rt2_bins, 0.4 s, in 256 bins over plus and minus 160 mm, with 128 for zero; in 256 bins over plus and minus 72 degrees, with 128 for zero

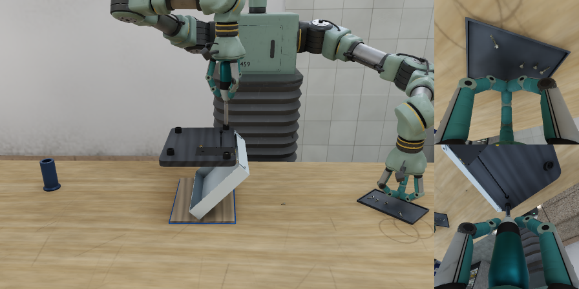R 428 -100 278, -3 2 -100, -91 -42 2, 22, tips 0 -19 146, 20 12 147, -13 9 146. L 542 359 18, -11 6 -99, -4 -100 -5, 0, tips 0 8 131, 7 -4 131, -6 -4 131. Base. Camera 1416 -90 515, -93 -4 -37, -4 100 -1

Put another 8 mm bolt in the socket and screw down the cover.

0 128 126 128 128 128 128 241 128 128 128 128 128 128 128 128 128 128 128 128 128 128 128 255 128 128 128 128 128 128 128 128 128 128 128 128
